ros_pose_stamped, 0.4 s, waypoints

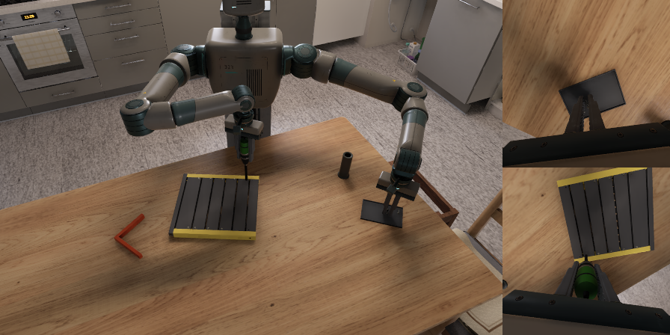R 424 17 160, 0 0 -100, -34 -94 0, 37. L 569 546 26, 0 0 -100, -47 -88 0, 10. Base. Camera 1431 92 1114, -70 -4 -71, -4 100 -2
right_pose: {position: {x: 0.4241, y: 0.0167, z: 0.1598}, orientation: {x: -0.985, y: 0.174, z: 0.003, w: 0.001}}
right_gripper: {position: 0.0366}
left_pose: {position: {x: 0.5687, y: 0.5457, z: 0.0261}, orientation: {x: -0.970, y: 0.242, z: 0.001, w: 0.001}}
left_gripper: {position: 0.0101}
base: {forward: 0.0000, left: 0.0000, turn_left: 0.000}

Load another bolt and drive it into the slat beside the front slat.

right_pose: {position: {x: 0.4233, y: 0.0164, z: 0.1557}, orientation: {x: -0.985, y: 0.174, z: 0.002, w: 0.001}}
right_gripper: {position: 0.0267}
left_pose: {position: {x: 0.5689, y: 0.5458, z: 0.0258}, orientation: {x: -0.970, y: 0.242, z: 0.001, w: 0.001}}
